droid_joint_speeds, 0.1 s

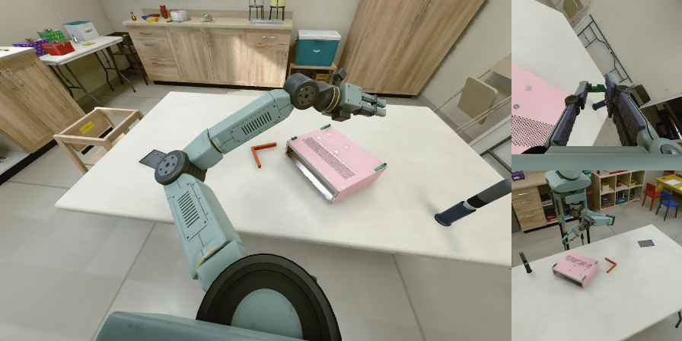R joints -47 83 65 114 78 43 -41, 729 -263 321, 29 -91 -29, -55 -41 73, 27. Torso joints 609. Base. Camera 233 11 576, 65 9 -75, 13 -99 0

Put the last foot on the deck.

[-0.03, 0.07, 0.48, 0.44, 1.27, -0.28, -0.24, 0.83, -0.011, 0.000, 0.000, 0.00]
